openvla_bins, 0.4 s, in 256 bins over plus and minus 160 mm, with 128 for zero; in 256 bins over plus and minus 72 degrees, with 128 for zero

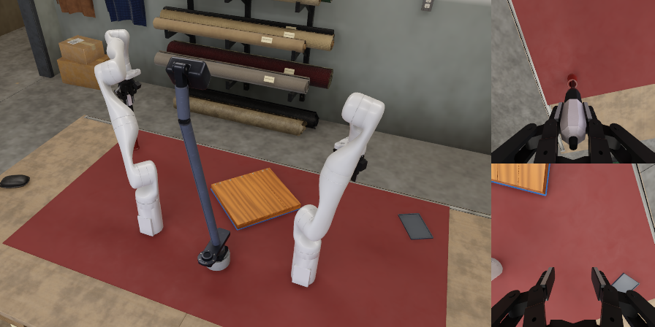R 420 66 1741, -2 80 60, 78 -37 51, 56. L -571 -312 2096, 0 81 59, -56 49 -67, 29. Camera 2074, 1 -80 -60

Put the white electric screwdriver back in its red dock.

128 128 128 128 128 128 166 121 134 140 128 130 130 44
